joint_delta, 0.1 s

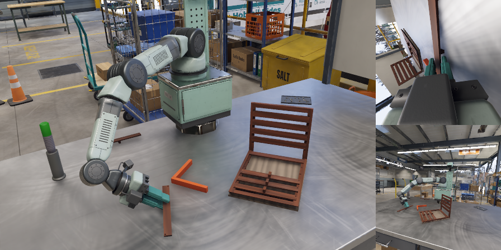R joints 62 89 19 47 25 79 -46, 434 -363 23, 31 76 -57, -22 -53 -82, 18. Camera 1164 -625 656, -80 40 -44, 47 88 -6

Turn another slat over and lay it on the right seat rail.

R500500500500500500500496
